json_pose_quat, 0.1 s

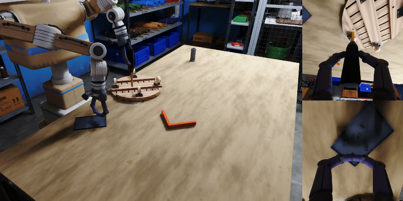R 483 -173 25, -2 -13 -99, -99 12 0, 0, tips 0 -6 130, 0 5 130. L 486 92 212, 28 4 -96, -27 96 -3, 26, tips 0 20 145, 0 -22 146. Base. Camera 1130 -748 606, -45 73 -51, 85 52 0
{"right": {"position": [0.483, -0.173, 0.025], "rotation": [0.052, 0.660, -0.748, 0.043], "gripper": 0.000, "thumb": [0.000, -0.006, 0.130], "index": [0.000, 0.005, 0.130]}, "left": {"position": [0.486, 0.092, 0.212], "rotation": [0.144, -0.135, 0.980, 0.003], "gripper": 0.026, "thumb": [0.000, 0.020, 0.145], "index": [0.000, -0.022, 0.146]}, "base": [0.000, 0.000, 0.000]}

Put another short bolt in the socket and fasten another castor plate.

{"right": {"position": [0.481, -0.176, 0.030], "rotation": [0.048, 0.540, -0.840, 0.023], "thumb": [0.000, -0.004, 0.128], "index": [0.000, 0.000, 0.127]}, "left": {"position": [0.486, 0.092, 0.213], "gripper": 0.011, "thumb": [0.000, -0.011, 0.128], "index": [0.000, 0.023, 0.118]}}
